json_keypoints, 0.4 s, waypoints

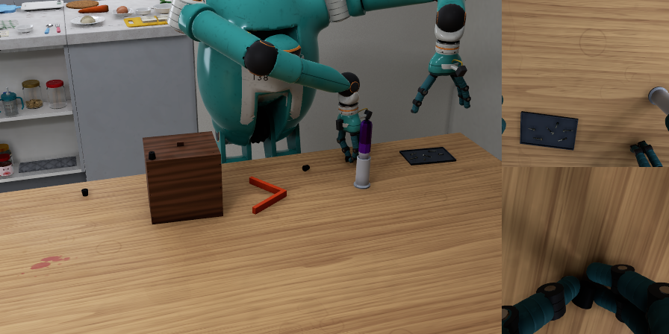R 270 210 780, 1 10 -99, 95 30 4, 7, tips 0 -13 145, 12 9 146, -12 14 147. L 490 361 1012, 0 1 -100, 0 -100 -1, 126, tips 0 75 145, 12 -74 147, -12 -74 147. Base. Camera 1937 -558 1650, -86 23 -45, 26 96 -1
{"right": {"points": [268.7, 197.2, 899.4, 256.9, 205.7, 779.5, 282.9, 213.9, 780.6], "thumb": [0.0, -12.9, 145.1], "index": [11.5, 9.3, 145.7], "middle": [-11.5, 13.5, 146.8]}, "left": {"points": [489.7, 360.5, 1132.0, 489.9, 288.2, 1011.5, 490.1, 434.3, 1012.4], "thumb": [0.0, 75.1, 145.4], "index": [11.5, -74.1, 146.5], "middle": [-11.5, -74.1, 146.5]}, "base": [0.0, 0.0, 0.000]}

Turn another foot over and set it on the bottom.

{"right": {"points": [270.1, 150.0, 893.5, 259.5, 198.5, 783.8, 277.7, 206.0, 787.2], "thumb": [0.0, -10.3, 144.0], "index": [11.5, 10.0, 145.8], "middle": [-11.5, 8.7, 145.5]}, "left": {"points": [489.6, 360.3, 1132.0, 490.2, 287.9, 1011.7, 489.8, 434.0, 1012.4]}}
